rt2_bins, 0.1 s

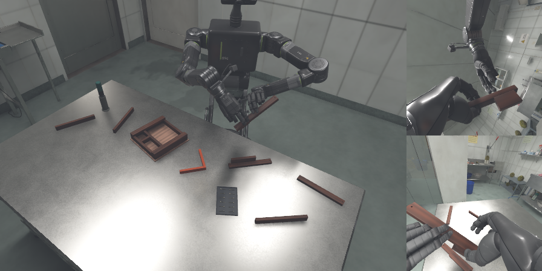R 632 59 327, -25 43 -87, 87 50 0, 43, tips 15 18 125, 24 76 125, 6 76 125, -10 40 66, -22 39 60. L 586 121 323, 97 14 -20, -25 43 -87, 8, tips 15 -35 124, 24 -58 125, 6 -59 125, -10 -43 56, -22 -42 51. Base. Camera 1551 -10 1059, -73 -7 -68, -11 99 1

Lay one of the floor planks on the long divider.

0 128 127 128 128 128 128 140 128 128 128 128 128 128 128 128 128 128 128 128 128 128 128 128 127 128 128 128 128 255 128 128 128 128 128 128 128 128 128 128 128 128 128 128 128 130 133 131
